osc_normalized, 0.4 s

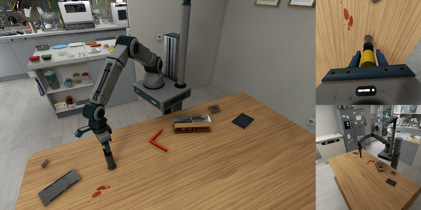R 604 290 169, -2 1 -100, -4 -100 -1, 46. Base. Camera 744 870 811, -52 -62 -59, -76 65 -2

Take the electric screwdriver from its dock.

[0.000, 0.002, 0.048, 0.000, 0.000, 0.000, 0.56, 0.000, 0.000, 0.000]
